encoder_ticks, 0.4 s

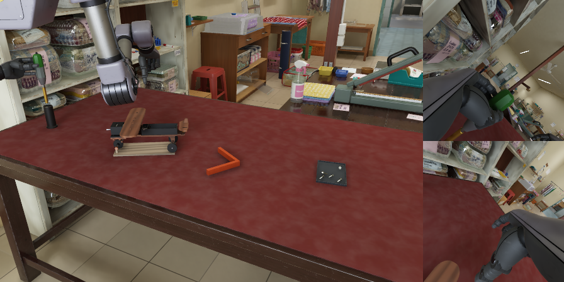R joints -2 8 121 6 -81 5, 450 -302 1002, 0 0 -100, 100 -1 0, 68, tips 15 -11 123, 25 101 125, 5 44 75, -11 40 66, -27 38 59. L joints 6 19 88 108 -52 1, 526 160 1045, 3 -100 -1, -100 -3 -6, 27, tips 15 -25 124, 22 -67 126, 5 -67 125, -12 -66 122, -31 -62 109. Torso joints 593. Base. Camera -994 -514 1391, 90 -3 -43, -4 -100 -1
2021,2144,3425,2121,1122,2105,68,15,-11,123,25,101,125,5,44,75,-11,40,66,-27,38,59,2114,2269,3051,3282,1455,2057,27,15,-25,124,22,-67,126,5,-67,125,-12,-66,122,-31,-62,109,593,0,0,2048

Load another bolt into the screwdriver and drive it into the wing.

1976,2150,3379,1973,1173,2345,45,15,5,123,24,83,117,5,44,74,-12,41,65,-27,38,59,2138,2246,3106,3226,1376,2126,12,20,-59,111,20,-47,119,5,-57,122,-12,-62,121,-31,-62,109,593,0,0,2048
